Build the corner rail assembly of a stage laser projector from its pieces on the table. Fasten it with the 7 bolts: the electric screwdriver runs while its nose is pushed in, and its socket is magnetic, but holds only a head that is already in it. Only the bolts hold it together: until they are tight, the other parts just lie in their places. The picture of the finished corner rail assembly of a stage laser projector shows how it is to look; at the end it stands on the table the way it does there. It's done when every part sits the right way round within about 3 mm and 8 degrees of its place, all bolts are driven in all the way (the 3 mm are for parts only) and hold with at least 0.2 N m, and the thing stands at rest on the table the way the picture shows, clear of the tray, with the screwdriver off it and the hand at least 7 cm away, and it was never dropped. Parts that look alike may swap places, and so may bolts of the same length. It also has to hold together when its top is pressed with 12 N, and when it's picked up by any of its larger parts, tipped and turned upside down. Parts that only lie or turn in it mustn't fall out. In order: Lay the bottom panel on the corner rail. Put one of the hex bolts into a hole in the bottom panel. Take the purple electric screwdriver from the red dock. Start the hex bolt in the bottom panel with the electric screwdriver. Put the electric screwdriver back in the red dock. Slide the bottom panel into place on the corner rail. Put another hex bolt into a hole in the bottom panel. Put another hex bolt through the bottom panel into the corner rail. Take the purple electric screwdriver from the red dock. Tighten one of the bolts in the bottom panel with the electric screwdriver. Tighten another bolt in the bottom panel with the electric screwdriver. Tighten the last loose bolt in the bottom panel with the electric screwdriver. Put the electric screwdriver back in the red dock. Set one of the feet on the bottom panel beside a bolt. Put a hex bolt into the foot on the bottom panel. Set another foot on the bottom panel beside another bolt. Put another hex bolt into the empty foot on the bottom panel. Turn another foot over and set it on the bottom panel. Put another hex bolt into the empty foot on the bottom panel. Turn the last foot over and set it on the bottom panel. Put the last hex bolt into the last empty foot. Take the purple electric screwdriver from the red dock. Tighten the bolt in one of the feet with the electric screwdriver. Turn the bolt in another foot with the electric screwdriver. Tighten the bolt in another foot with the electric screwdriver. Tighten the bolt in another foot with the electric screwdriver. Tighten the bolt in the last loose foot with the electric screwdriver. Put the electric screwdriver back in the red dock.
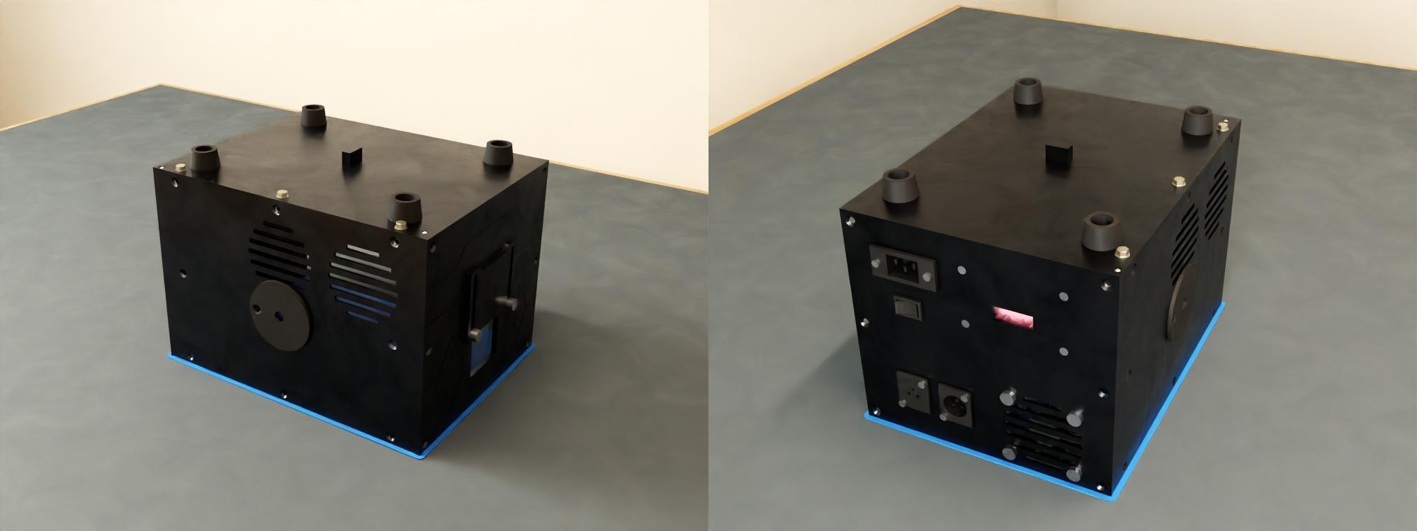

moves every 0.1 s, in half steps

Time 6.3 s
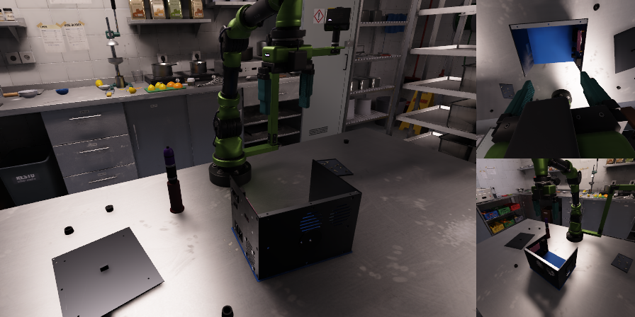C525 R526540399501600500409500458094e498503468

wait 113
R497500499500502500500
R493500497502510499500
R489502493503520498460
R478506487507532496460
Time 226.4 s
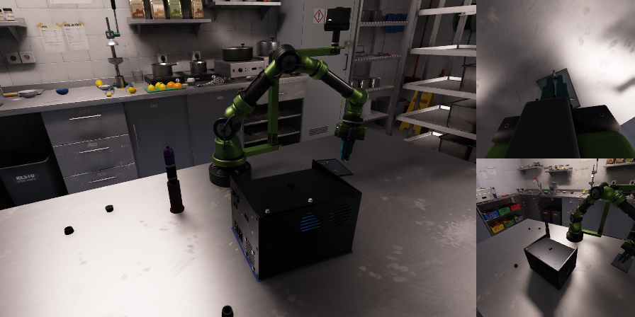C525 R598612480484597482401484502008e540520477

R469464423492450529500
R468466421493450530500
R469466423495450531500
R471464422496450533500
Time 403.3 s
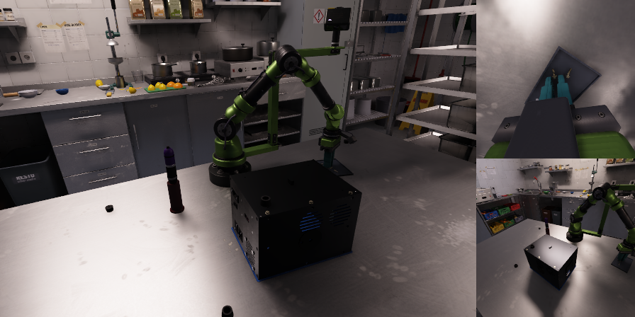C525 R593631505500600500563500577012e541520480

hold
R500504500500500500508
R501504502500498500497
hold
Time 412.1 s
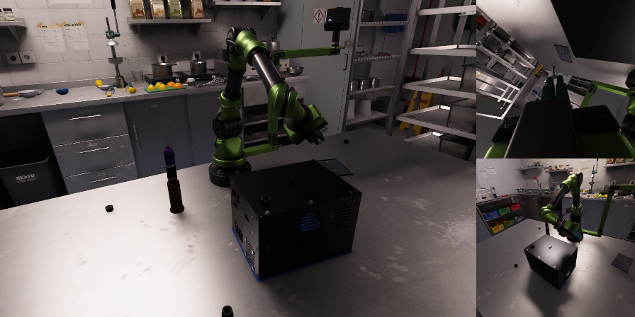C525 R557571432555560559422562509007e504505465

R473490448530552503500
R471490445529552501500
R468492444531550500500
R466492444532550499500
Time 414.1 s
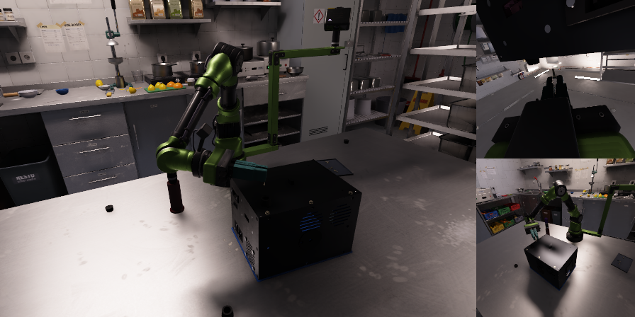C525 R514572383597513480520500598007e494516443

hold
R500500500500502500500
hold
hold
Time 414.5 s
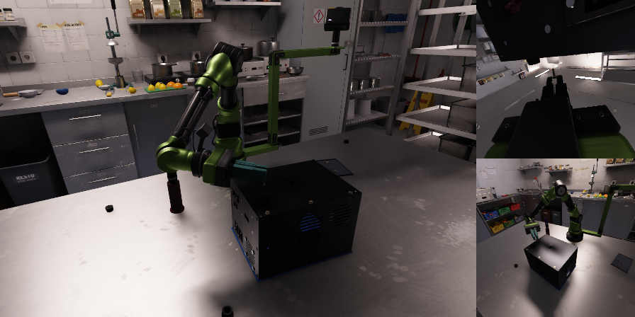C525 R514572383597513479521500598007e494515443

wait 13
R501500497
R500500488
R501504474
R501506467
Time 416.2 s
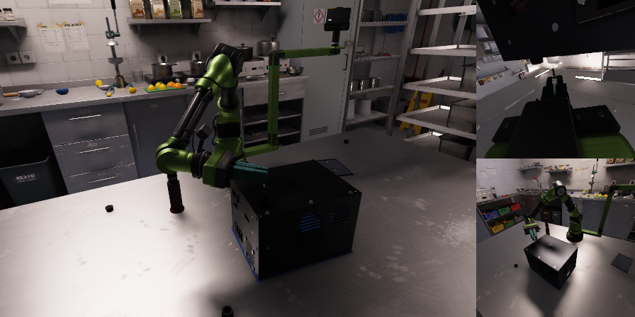C525 R514572381597513479521501598007e494517441

R501508467
R498512473500500500500
R498516485
R500518496
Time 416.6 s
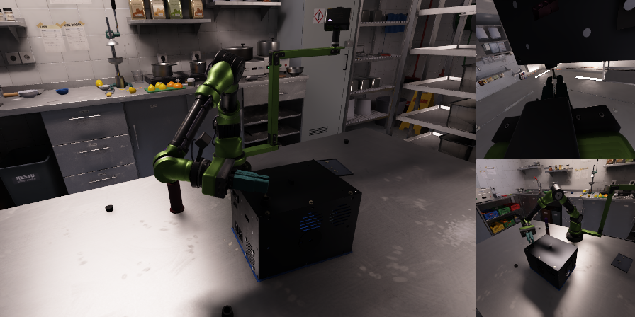C525 R514575375597513480520500598007e494521437

R500516500
R500514500
R500510500
R500508500
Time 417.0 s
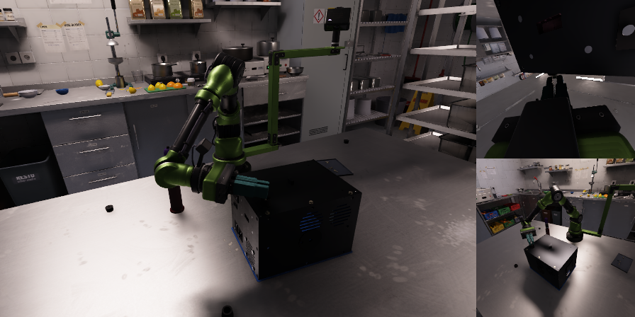C525 R514578375597513479521500598007e494522436

hold
hold
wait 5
R500502500
R502502499
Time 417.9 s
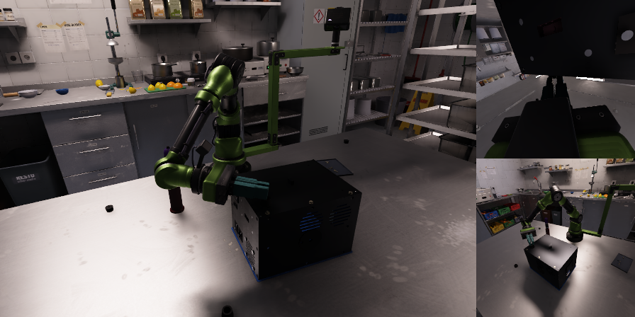C525 R514579375597513479521500598007e494522435

R502504499
R502504499
R500504500
R498504501
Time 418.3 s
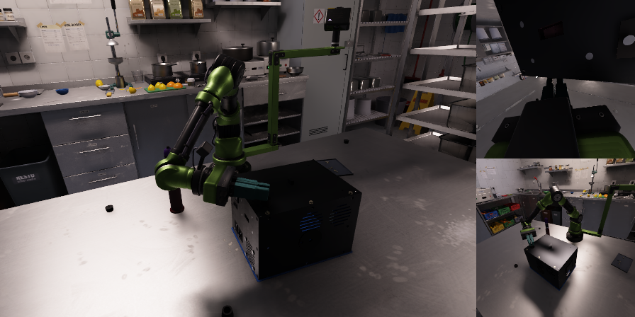C525 R514579375597512479521500598007e494523435

R499504503
hold
hold
hold
hold
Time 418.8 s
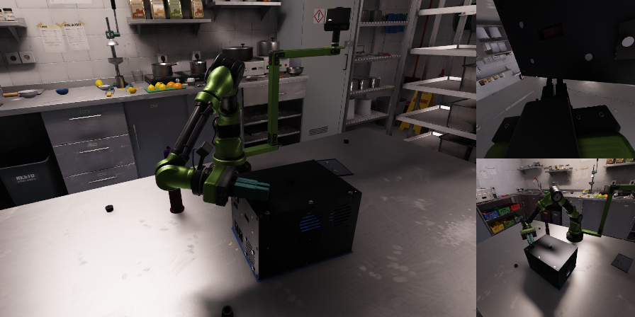C525 R514579375597512479521501598007e494523435

Re486496504
hold
hold
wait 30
R500502500
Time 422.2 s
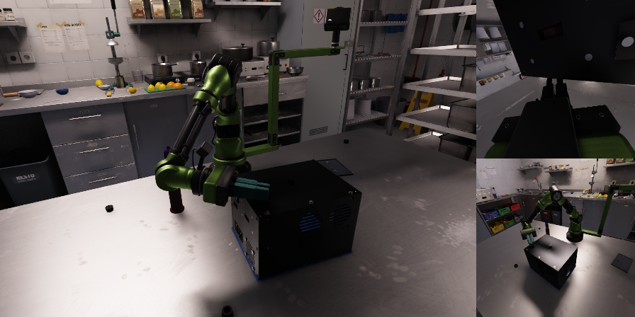C525 R514579375597512479521501598007e492522435

R500500500
R500498500
R500498500501500502521
hold
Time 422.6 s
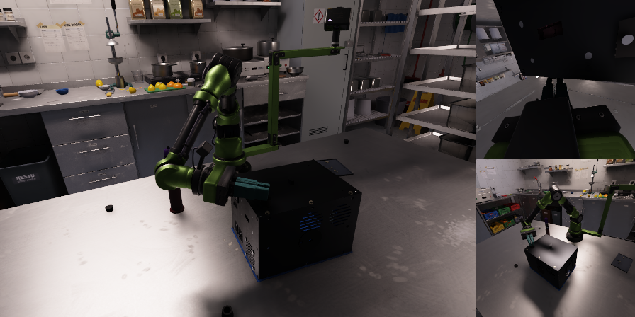C525 R514579375597513479521500598007e492522436

hold
hold
hold
hold
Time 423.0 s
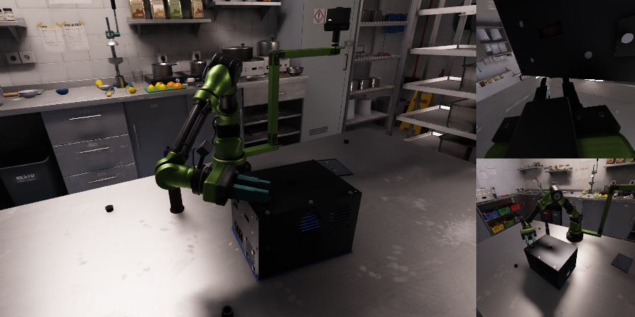C525 R514579375597513479521500598028e492522436

hold
hold
R500498500
R497492499498498501500
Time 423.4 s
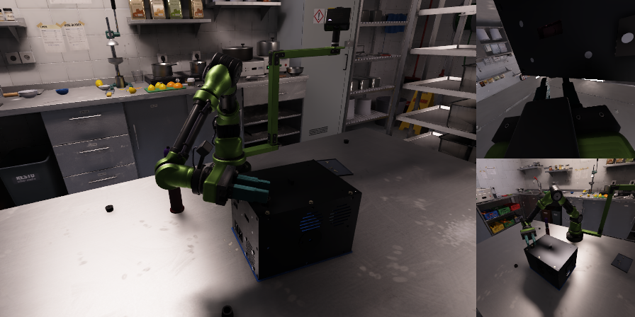C525 R514579375597513479521500598028e492522436

R495486499496496505500
R492480495491492512500
R490478492486486520516
R487480487482478528500
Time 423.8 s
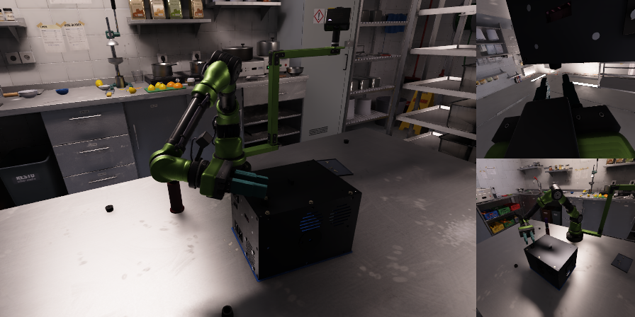C525 R513575374597520484514508599028e492520437

R485486483476472533500
R485494479469468538500
R484502477467466539500
R484510477466464537500
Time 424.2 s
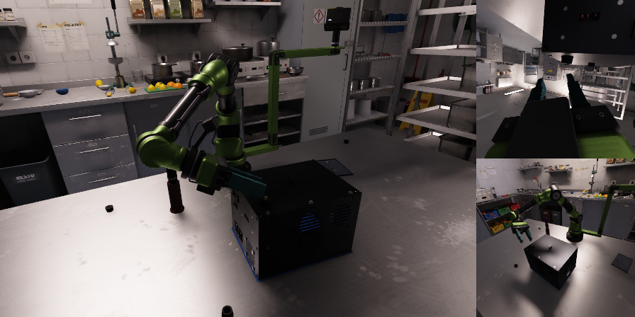C525 R510574370590543499487529595044e490522435

R481514476465464535500
R481518476465462535500
R482520474464462533500
R482524474463462532500
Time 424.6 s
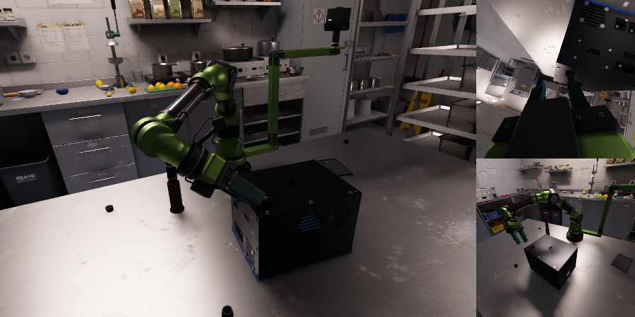C525 R506577365577563508457543579044e489526431

R480526475463462532500
R480530475463460532500
R479532473462460530500
R481536472462460530500
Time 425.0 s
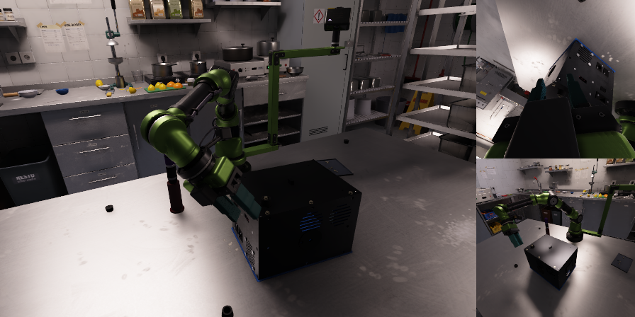C525 R501583359556583506424548545044e490529429

R481536472462460530500
R480540470461460528500e523496503
R479544469461460528500
R479552469463460527500
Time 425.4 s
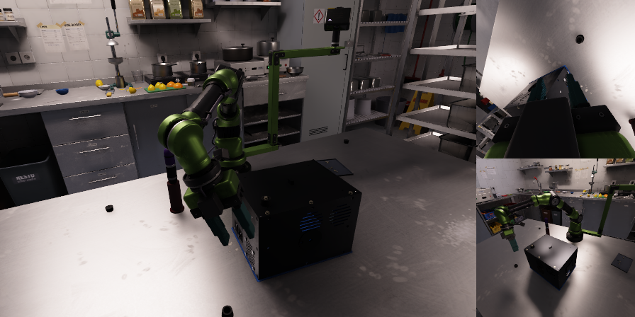C525 R497592352537593495407537507044e494528430

R479556469463462527500
R481566469463464527500
R485572472464466526500
R484576474470470523500
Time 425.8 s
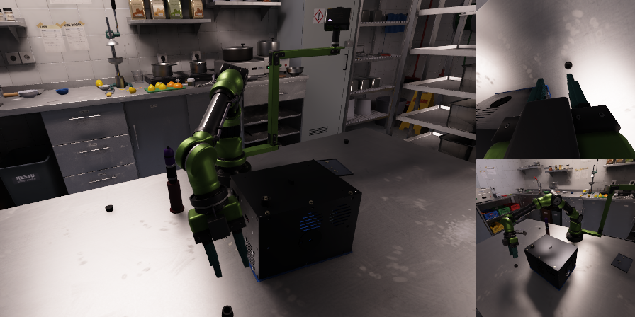C525 R494606346522595478405516473044e497528431

R485572479475476517500
R489560486482484513500
R495548491489490509500
R497532495493494504500
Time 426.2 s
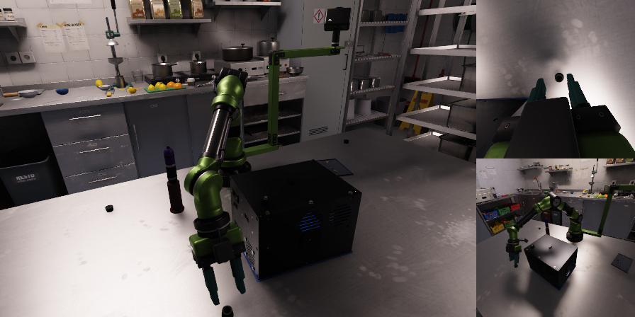C525 R491619342517593467409502459044e496530429

R499520498497498502500
R500510500
R500504500498500501500
hold
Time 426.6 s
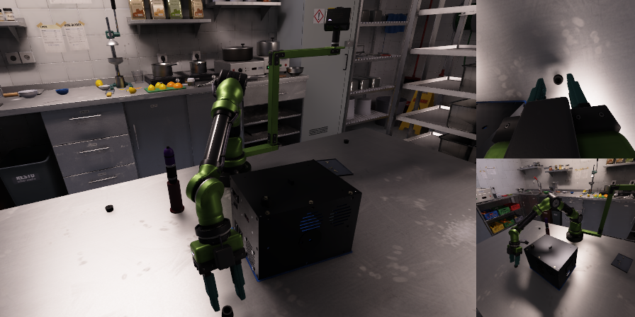C525 R491622342516593466409500458044e496531428

hold
hold
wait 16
R500502500
R500506500
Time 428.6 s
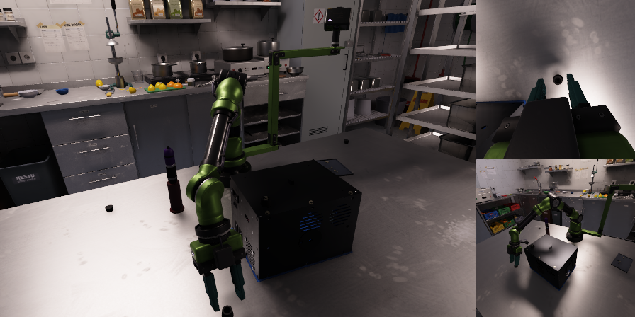C525 R491622342516592465409500458044e496531428

R499512498
R498518497
R498524497
R498526497
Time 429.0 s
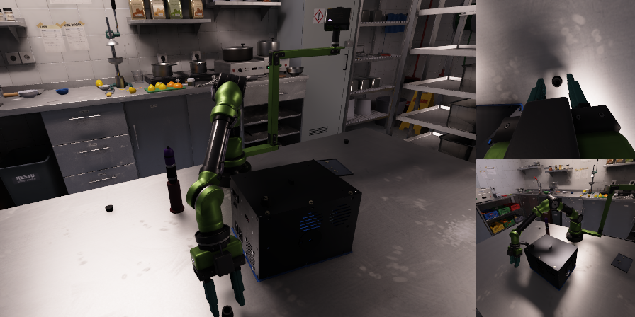C525 R491626341516592465409500458044e495533427

R499524498
R499518498
R500514500
R500508500
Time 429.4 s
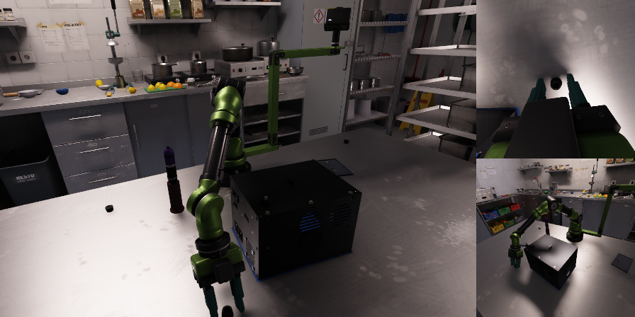C525 R491630341516592465409500458044e495535425

R500504500
R500502500
R500500500500500500460
R500500500500500500460
R500500500500500500460
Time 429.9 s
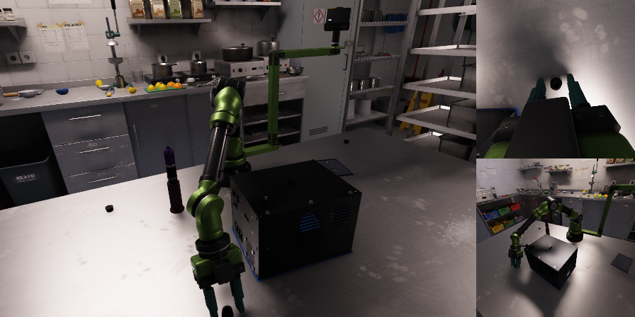C525 R491630341516592465409500458044e495535425

hold
R500500500500500500468
R500500500
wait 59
R500498500
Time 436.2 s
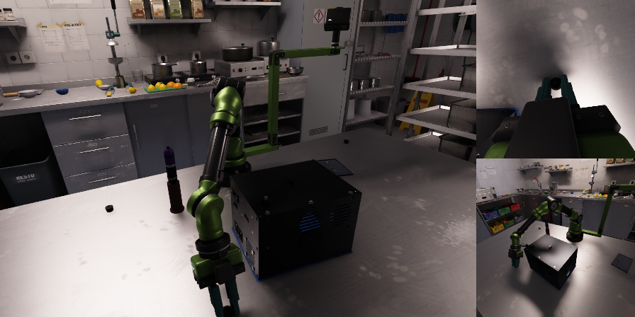C525 R491630341516592465409500458023e495535425

R500496500
R501488502
R503478501
R505460501502498499500
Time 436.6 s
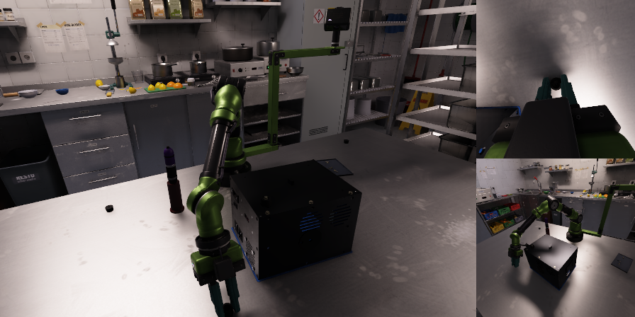C525 R491628341516592465409500458023e495534426

R509442504502496499500e511476519
R517426508500492500500
R526416512500490500500
R535406519502486499500
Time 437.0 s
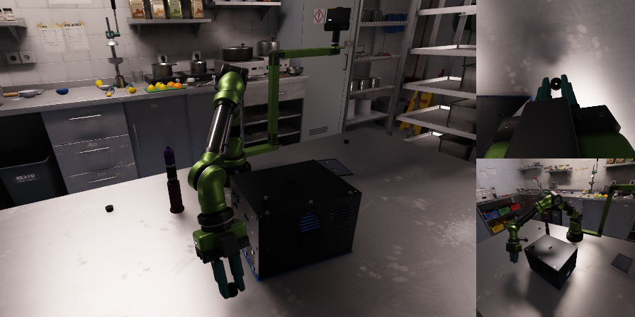C525 R494613343518592466412500453023e497527431

R544404522501484497500
R553408526501480497500
R560416529502478496500
R567420534501474497500
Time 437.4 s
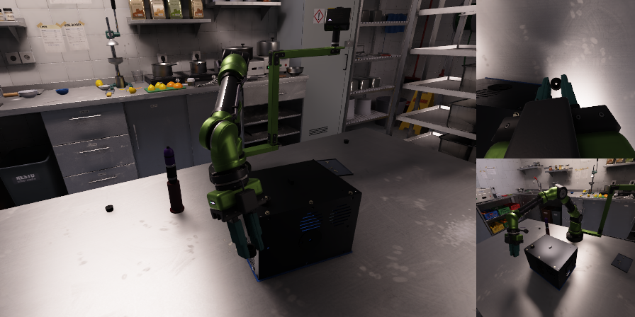C525 R505593349524592470419502442023e499518440

R573428540501470497500
R578436544501468497500
R581444549502466499500
R584452554502464499500
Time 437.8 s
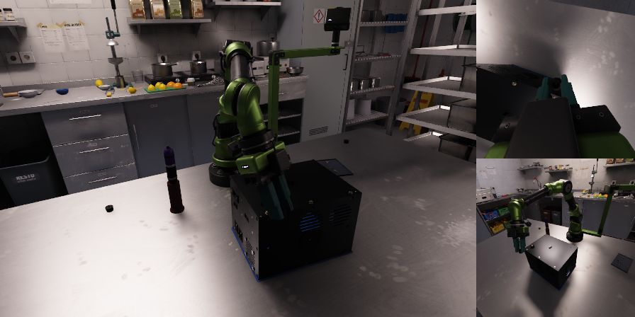C525 R519580357531592475432503427023e500513448

R586462558500464500500
R588472561500462500500
R586480565500460500500
R584490566500460500500
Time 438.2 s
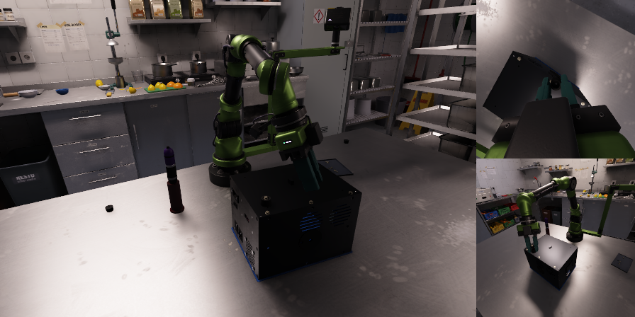C525 R539572371537592486458503409023e502509455

R580504566498462501500
R571518562497464502500
R559528555498470501500
R545530543498478501500
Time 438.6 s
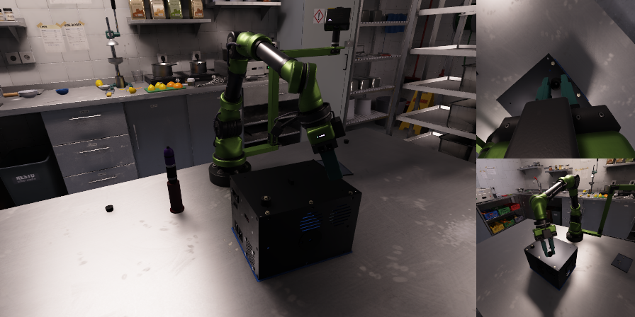C525 R554576385538592494483501402023e504508459

R529530529499484503500e515500505
R518524517501490502500
R510516508500494500500
R504508502
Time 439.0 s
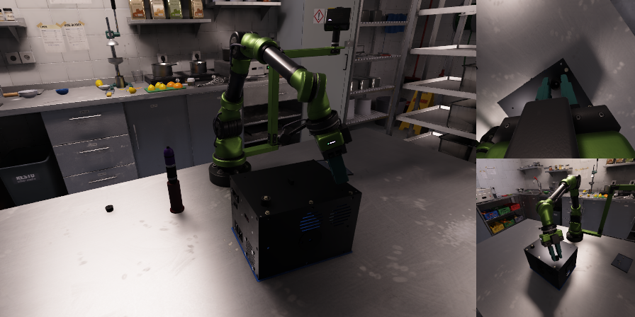C525 R559581389538593497491500400023e506508460

hold
hold
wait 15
R500502500
R500506500
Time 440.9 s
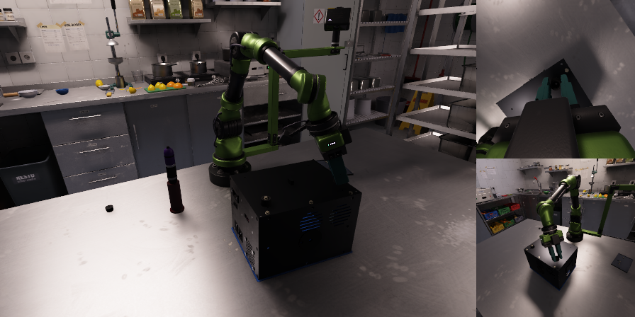C525 R559581389538593497491500400023e506508459

R500514500
R500516500
R500514500
R500510500
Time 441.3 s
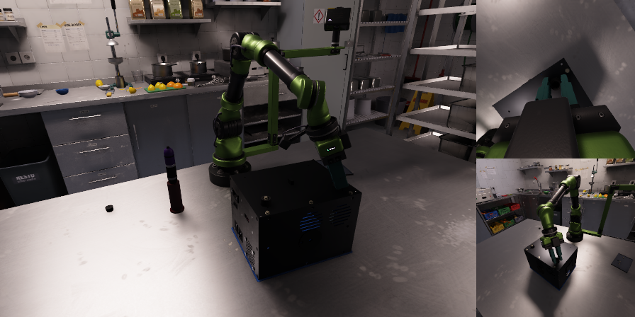C525 R559584389538593497491500400023e506508459

R500508500
R500506500
R500504500
R500504500
hold
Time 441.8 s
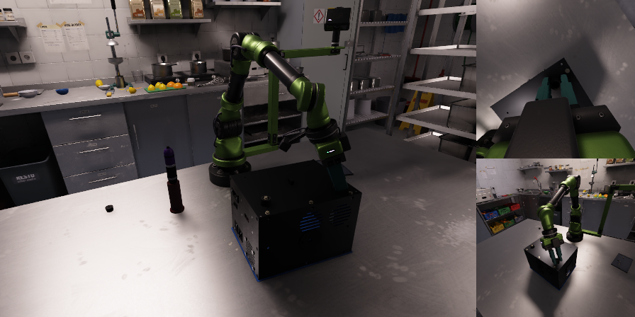C525 R559585389538592497492500400023e507508459

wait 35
R500502500500500500515
hold
hold
hold
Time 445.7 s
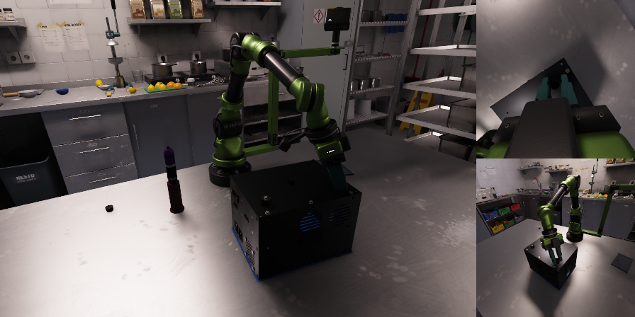C525 R559585390538592497492500400030e506508459

hold
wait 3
R500498500
R500492500
R502482503
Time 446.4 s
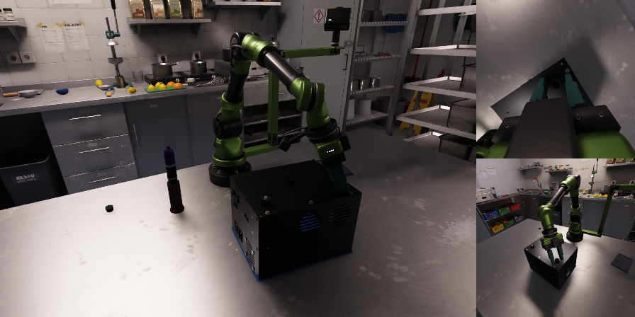C525 R559585390538593497491500400038e506508459

R503470512498496501500
R506460522497492502500
R512452539496484505500
R519448554492478507500
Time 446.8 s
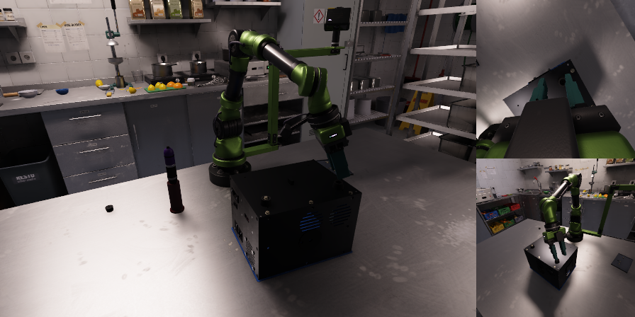C525 R560577394536593497498498400038e505506463

R523450568491470508500
R525458580489464509500
R529466590487460510500
R531472593487458510500
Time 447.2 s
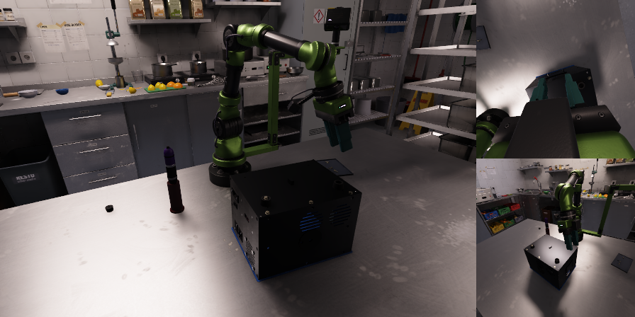C525 R565568408532595497519491402038e501502474

R532480595489456509500
R532490595489456509500
R531496598490456511500
R531500598490456511500
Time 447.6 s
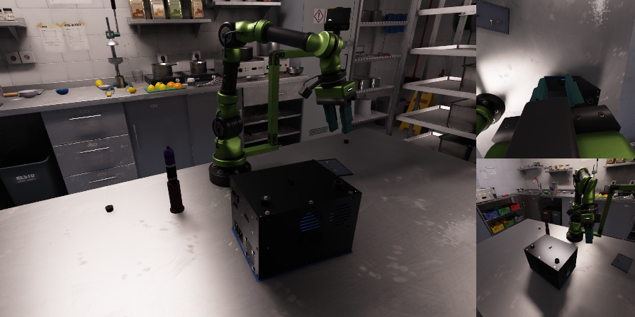C525 R572565432525597498553484417038e498501482

R533508597492458510500
R533512597492458510500
R533518597492456510500
R532522595494456509500
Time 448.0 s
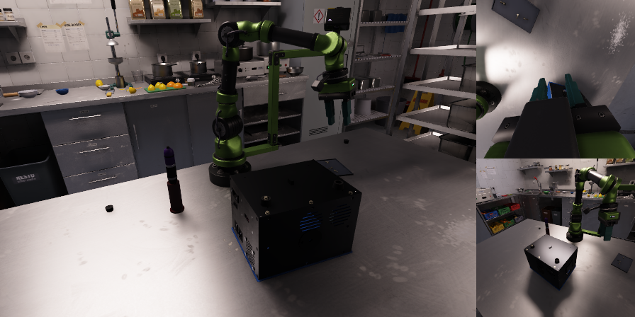C525 R578567453519598498578484439038e498500485

R531528593495458510500
R530534592496458509500
R530542592496458509500
R529548590496458509500
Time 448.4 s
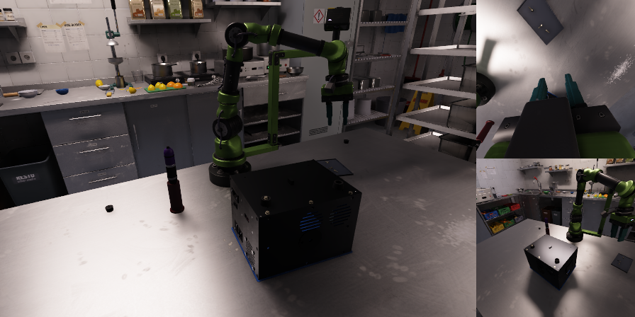C525 R585574472512599499594489467038e503501485

R529552586497460507500
R528558581499462505500
R525566576500464507500
R524574570500464507500
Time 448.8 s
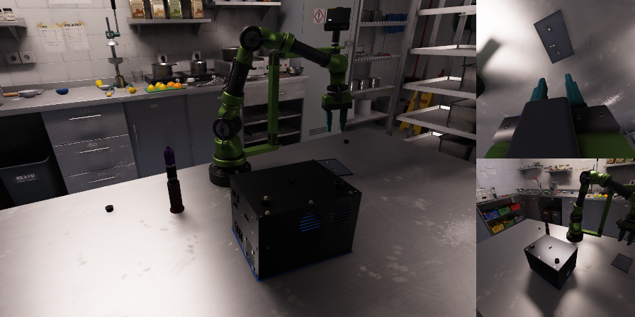C525 R590587490506600500600494495038e514504483

R521580562499466505500
R518584557499470505500
R514584550500474504500
R513582541502478503500
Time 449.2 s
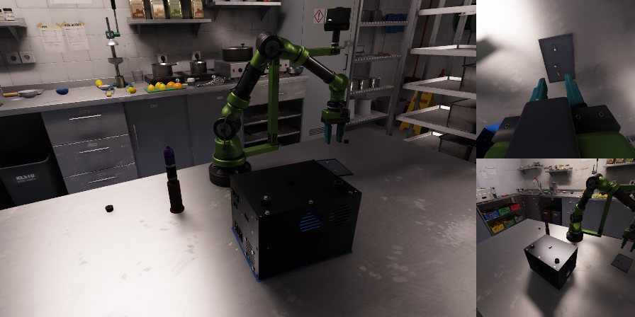C525 R594602501502600499599498516038e528510482

R509574530501484502500
R506560522501488502500e538524509
R504546514
R504534507500496500500
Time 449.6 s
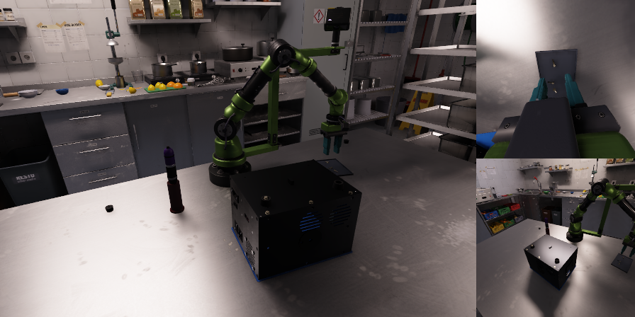C525 R595617507500600500596500527038e536516484

R502522503
R500512504e509508492
R501506502
hold
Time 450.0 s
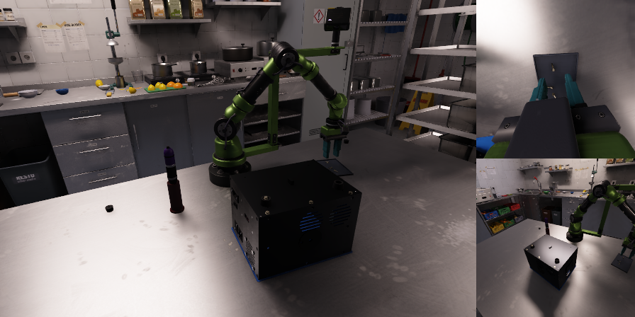C525 R596621508500600500596500528038e539518483

hold
hold
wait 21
R500502500500500500477
R500504500
